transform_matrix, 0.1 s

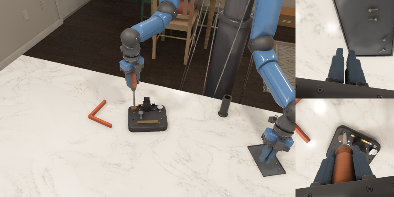R 538 -61 949, 0 0 -100, -100 6 0, 32. L 352 524 817, 35 0 -94, -51 84 -19, 10. Base. Camera 1082 658 1674, -49 -55 -68, -75 66 0
right matrix: -0.056 -0.998 0.001 0.538 -0.998 0.056 0.004 -0.061 -0.004 -0.001 -1.000 0.949; gripper: 0.032
left matrix: -0.784 -0.511 0.352 0.352 -0.546 0.838 0.000 0.524 -0.295 -0.192 -0.936 0.817; gripper: 0.010
base: 0.000 0.000 0.000

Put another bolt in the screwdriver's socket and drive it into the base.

right gripper: 0.000
left matrix: -0.889 -0.382 0.253 0.332 -0.384 0.922 0.045 0.561 -0.251 -0.058 -0.966 0.810
